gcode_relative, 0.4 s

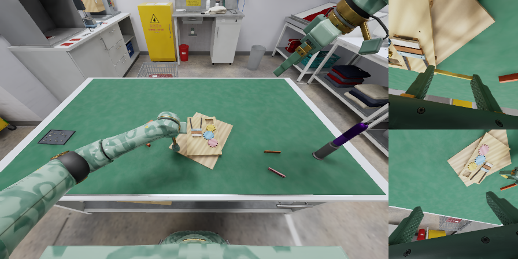R 567 -292 402, 33 27 -90, -64 76 0, 110. L 573 85 90, 60 -2 -80, 4 100 1, 64. Base. Head 0 50. Camera 155 0 579, 65 0 -76, 0 -100 0

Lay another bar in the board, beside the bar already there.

T1 G91 G1 X0.0 Y-0.3 Z-0.1
T2 G91 G1 X37.3 Y-73.1 Z-11.3 A-0.5 B-13.8 C3.4 S53.6
